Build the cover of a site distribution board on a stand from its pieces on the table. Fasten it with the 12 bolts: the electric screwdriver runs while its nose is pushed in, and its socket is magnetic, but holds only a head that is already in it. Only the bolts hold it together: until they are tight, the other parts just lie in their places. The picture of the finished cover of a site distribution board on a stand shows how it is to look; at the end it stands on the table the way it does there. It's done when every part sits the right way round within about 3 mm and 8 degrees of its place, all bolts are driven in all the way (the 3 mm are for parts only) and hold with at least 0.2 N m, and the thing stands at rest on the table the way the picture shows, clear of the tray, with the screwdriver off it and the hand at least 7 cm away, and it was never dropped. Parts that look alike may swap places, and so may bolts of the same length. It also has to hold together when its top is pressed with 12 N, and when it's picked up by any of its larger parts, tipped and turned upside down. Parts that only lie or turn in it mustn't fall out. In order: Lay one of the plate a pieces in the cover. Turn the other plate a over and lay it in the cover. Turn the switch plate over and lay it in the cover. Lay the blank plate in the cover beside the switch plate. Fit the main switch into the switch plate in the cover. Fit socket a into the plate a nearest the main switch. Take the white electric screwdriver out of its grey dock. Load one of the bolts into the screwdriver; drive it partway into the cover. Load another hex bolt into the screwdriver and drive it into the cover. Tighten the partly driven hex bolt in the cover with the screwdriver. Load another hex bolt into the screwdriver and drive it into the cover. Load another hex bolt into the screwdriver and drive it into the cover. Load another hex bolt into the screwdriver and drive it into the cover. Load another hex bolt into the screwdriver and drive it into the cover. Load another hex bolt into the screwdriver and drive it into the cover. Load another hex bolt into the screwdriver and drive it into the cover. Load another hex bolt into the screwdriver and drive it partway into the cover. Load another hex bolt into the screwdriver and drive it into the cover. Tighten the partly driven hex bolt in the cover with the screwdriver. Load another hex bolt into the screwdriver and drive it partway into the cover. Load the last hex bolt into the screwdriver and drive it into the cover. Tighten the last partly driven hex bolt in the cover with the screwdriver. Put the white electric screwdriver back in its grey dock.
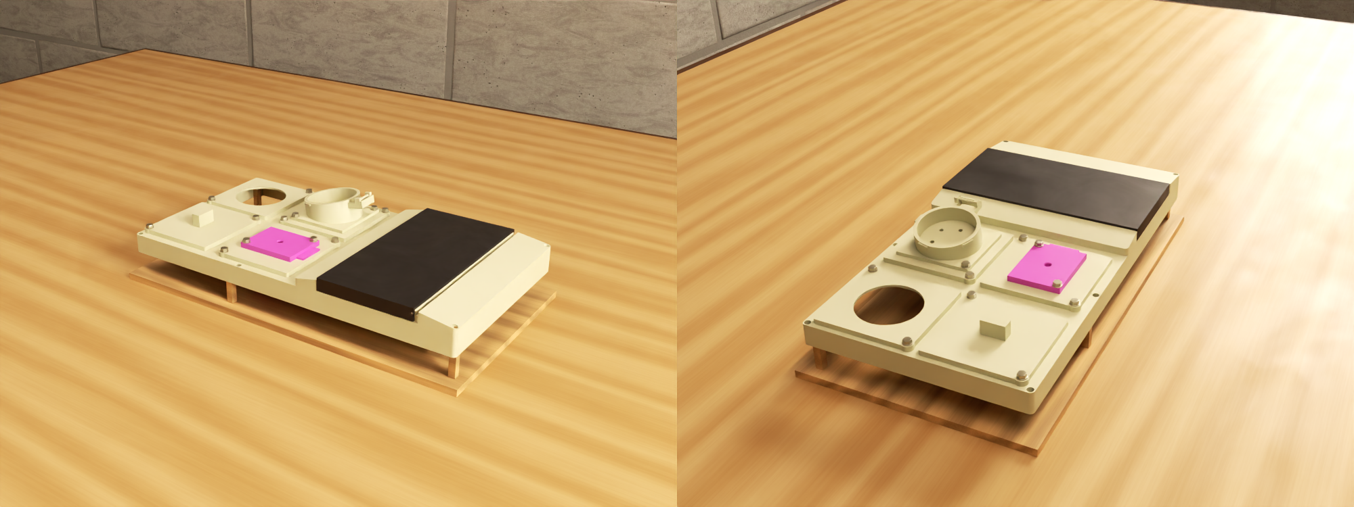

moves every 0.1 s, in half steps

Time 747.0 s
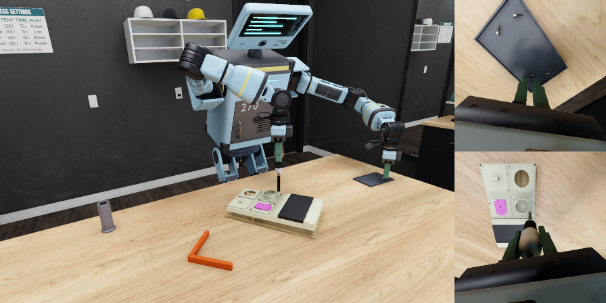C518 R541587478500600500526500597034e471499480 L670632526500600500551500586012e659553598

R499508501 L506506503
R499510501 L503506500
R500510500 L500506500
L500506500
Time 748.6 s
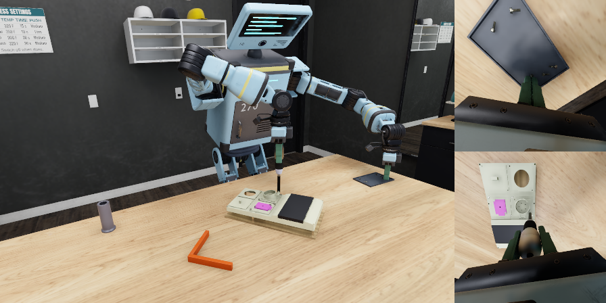C518 R541589478500600500526500597034e472500480 L671635526500600500551500586001e658554598

R500506500
hold
hold
hold
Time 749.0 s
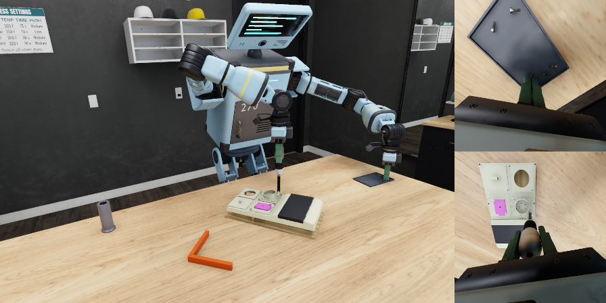C518 R541589478500600500526500597034e472500480 L671635526500600500551500586001e658554598

R500508500
hold
R500508500
hold
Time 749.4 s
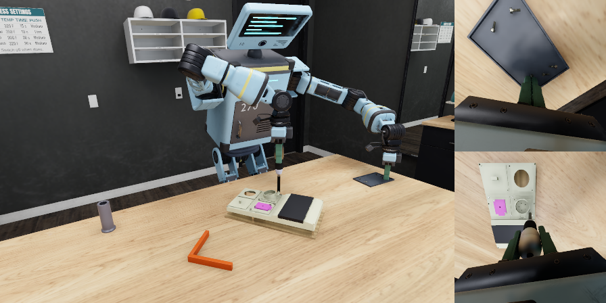C518 R541589478500600500526500597034e472500480 L671635526500600500551500586001e658554598

R500508500
hold
hold
hold
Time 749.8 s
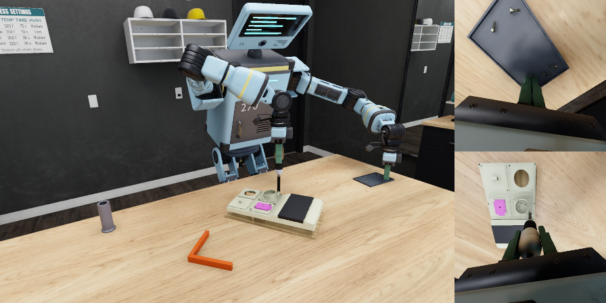C518 R541589478500600500526500597034e472500480 L671635526500600500551500586001e658554598

hold
hold
hold
R500508500
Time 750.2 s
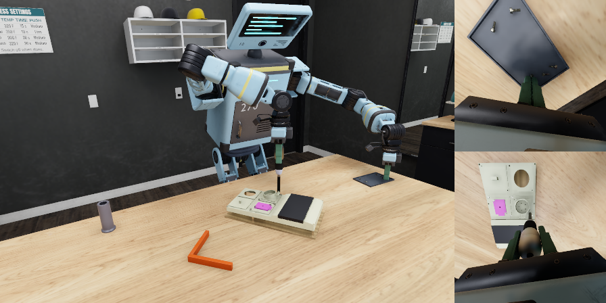C518 R541589478500600500526500597034e472500480 L671635526500600500551500586001e658554598

hold
R501508499
hold
R500508497500502500500
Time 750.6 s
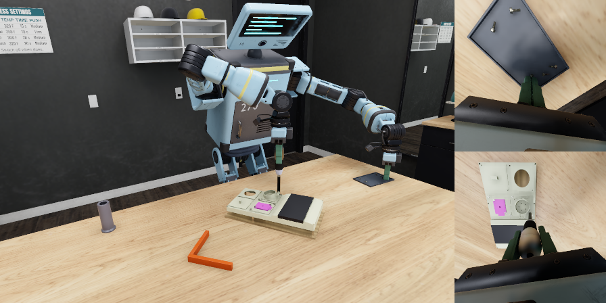C518 R541589478500600500525500597034e472500479 L671635526500600500551500586001e658554598

hold
hold
hold
hold
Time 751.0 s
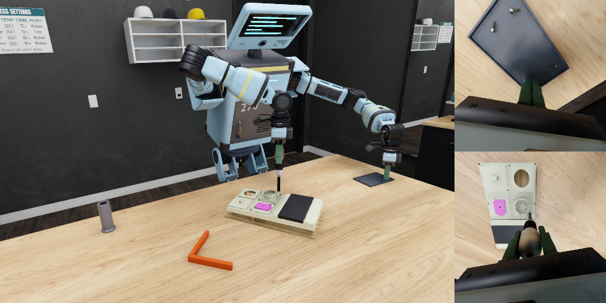C518 R541589478500600500525500597034e472500479 L671635526500600500551500586001e658554598

hold
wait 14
R500506500 L500500500
R501502501 L496484499501500501500
R503496503496500502500 L487466493502498504500
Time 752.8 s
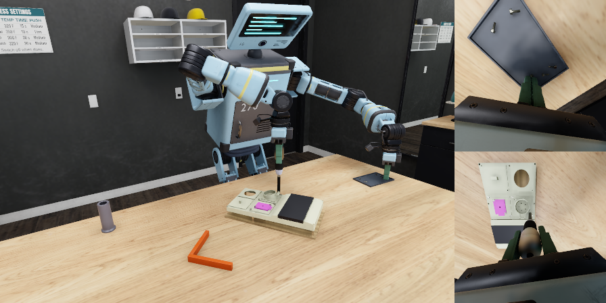C518 R541589478500600500526500597034e472500480 L671634526500600500551500586001e658554598

R507496510492500506500 L456460486506496514500
R513500518485500510500 L423466483512496525500
R519502526481500515500 L404470479514496532500
R522504526479500516500 L399472479515496533500
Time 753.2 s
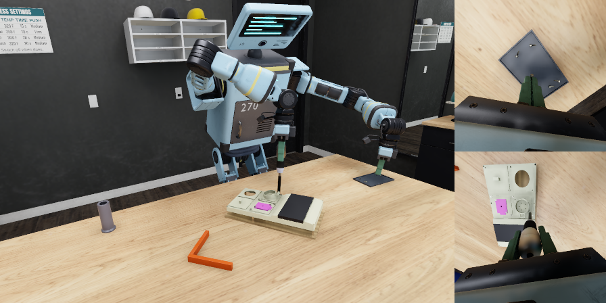C518 R544589482492599490525512596034e481497481 L656626523484599507548502588001e657553594

R521506528479500516500 L399472479515496533500
R519508526479500516500 L399470479515496533500
R518510525481500515500 L400472478515494533500
R519514523479500516500 L397472475514494535500
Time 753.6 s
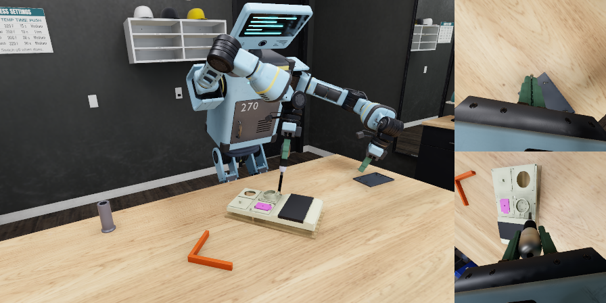C518 R548590487480594474523531592034e498494487 L635619518460590517544503590001e653555585

R518516522479500516500 L399470474514496535500
R516516521482500516500 L400470475515496533500
R513514518485500513500 L397468475515494533500e469512457
R511512518486500512500 L396470477515494533500
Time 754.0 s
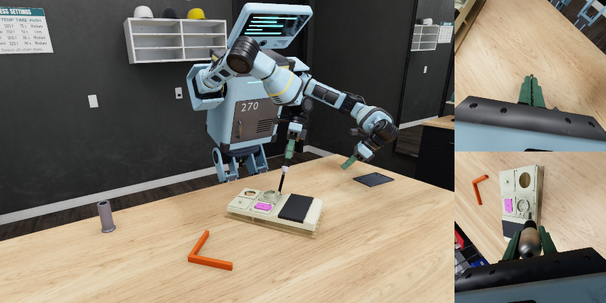C518 R552593492469586461518546587034e513496494 L612613513438575524540504591001e646559576

R509506514490500507500 L397470478515496533500
R507496510493500504500 L397472478515496533500
R504476504 L400468475514494535500
R501458501500500500500 L403470475514494535500
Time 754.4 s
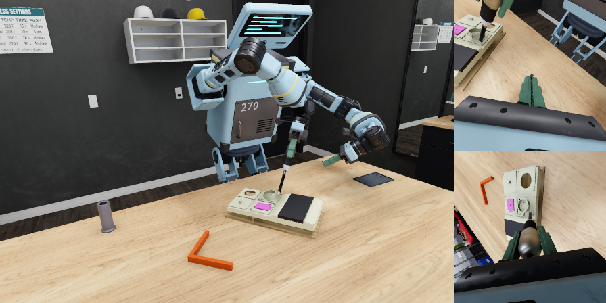C518 R553592494466583456516552584034e518496497 L590606508421554529536503593001e637564568

R502438504506500497500 L407468474515494533500
R503424508510500493500 L406468472515496533500
R506422511518500487500 L411468478514496532500
R508426512523500484500e434460485 L417470483514494529500
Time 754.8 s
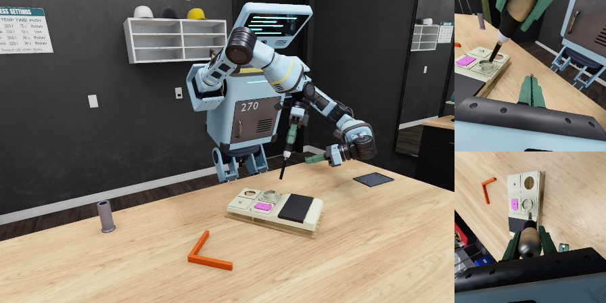C518 R554577496471588462519544588034e509487495 L571599503410529531533501594001e626569561

R509430511526500481500 L434476485511494524500
R512432511528500479500 L451482488506498517500
R512436511528500479500 L473490491503498508500
R510438510526500478500 L487496496
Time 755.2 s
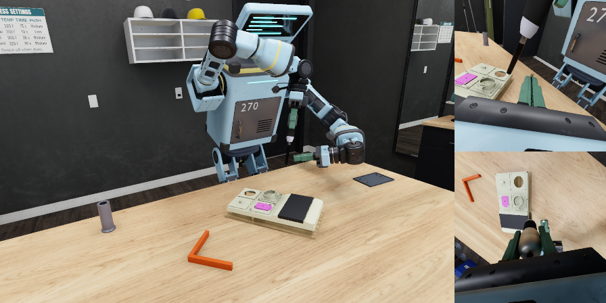C518 R556562498485597481524522595034e494483491 L560595500406516530530499595001e620572559

R509444508526500478500
R507452510523500481500 L497498500
R504478507518500487500
R504502504510500493500
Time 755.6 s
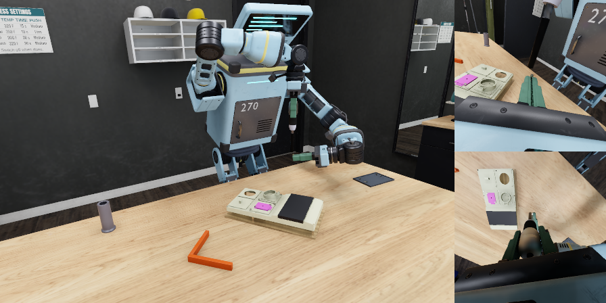C518 R558553500499600498525503597034e484484488 L559594500406516530530499595001e620572559

hold
hold
R499498501500500500500
hold
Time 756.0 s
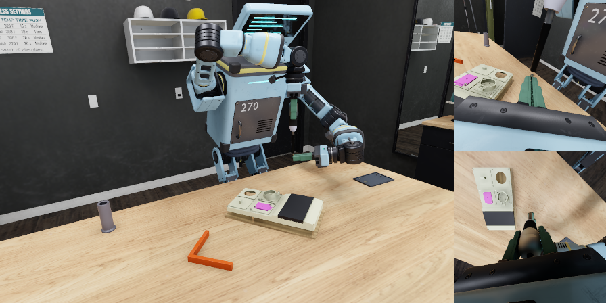C518 R558554500500600499525501597034e483485487 L559594500406516530530499595001e620572559

hold
hold
hold
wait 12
L497496500
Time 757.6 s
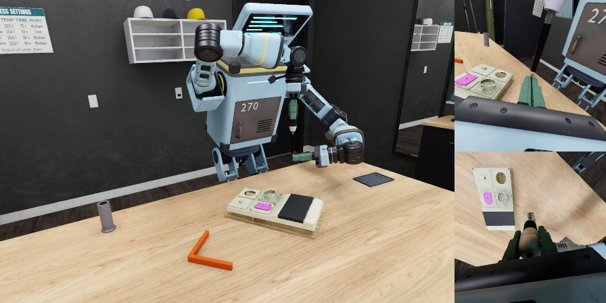C518 R558554500500600499525501597034e483485487 L559594500406516530530499595001e620572559

L496494502
L496494502
L496494502
hold
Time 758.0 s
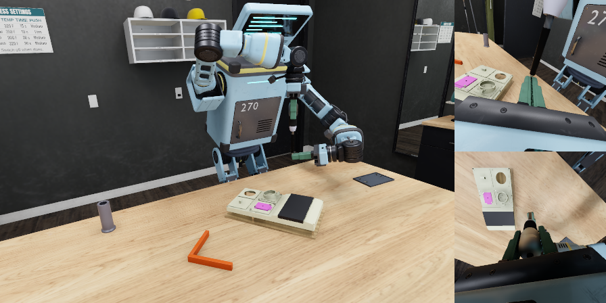C518 R558554500500600499525501597034e483485487 L558593500406516530530499595001e620572559

L500496500
hold
R500500500500498500500
R500500500500486500500 L499496499
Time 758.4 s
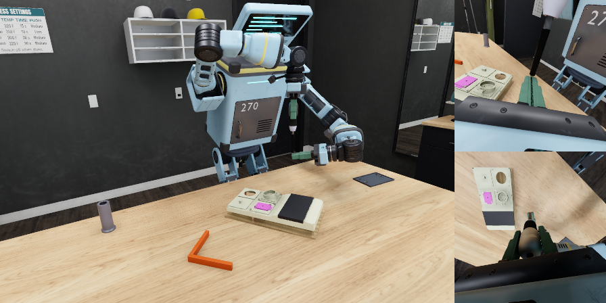C518 R558554500500600499524501597034e483485487 L558593500406516530530499595001e620572559

R501500501500472500500e501502499
R501500501500454500500 L499496501
R500502500500438500500
R500502500501430499500
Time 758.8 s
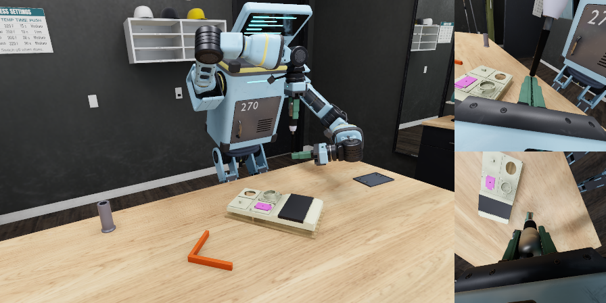C518 R558554500500600499486501599034e483487486 L558592500406516530530499595001e620571559

R500500500501430499500 L497498500
R499498501500428500500e497514494
R499498501500428500500 Le500500497
R499500501501430499500e495518490 L500500500
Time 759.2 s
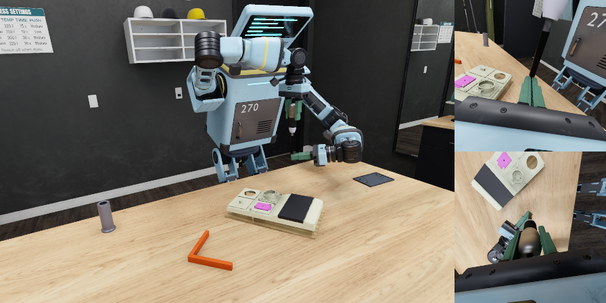C518 R558554500500600499438501578034e483491484 L557592500406516530530499595001e621574559

R500488500500428497500 L503488497
R497514500503428500500
R500500497500432500500 L500498497
R500498500500456500500
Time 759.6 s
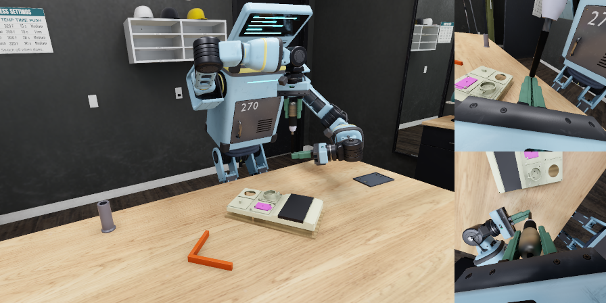C518 R558554500501600500408501538034e482495482 L557592500406516530530499595001e620571559

L499498501
hold
R500500500
hold
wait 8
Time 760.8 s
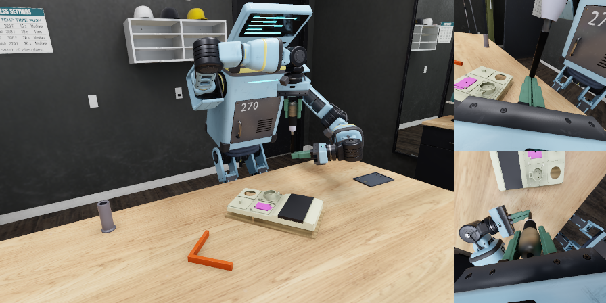C518 R558554500501600500407501536034e482495482 L557592500406516530530499595001e620571559

hold
hold
hold
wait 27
L500500500500500500514
